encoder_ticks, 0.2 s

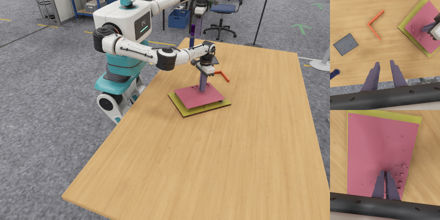R joints 82 5 -93 70 84 -84 -154, 499 13 61, 0 0 -100, -64 77 0, 6. L joints 106 57 -81 110 107 -108 57, 400 263 289, 0 0 -100, 0 -100 0, 32. Torso joints 333. Base. Camera 628 -1059 783, -25 72 -64, 95 32 0
2984,2107,987,2846,3003,1091,293,6,3254,2697,1125,3303,3262,825,2693,32,333,0,0,2048

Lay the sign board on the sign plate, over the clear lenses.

2977,2103,984,2836,2998,1097,288,0,3254,2697,1125,3303,3262,825,2693,32,333,0,0,2048
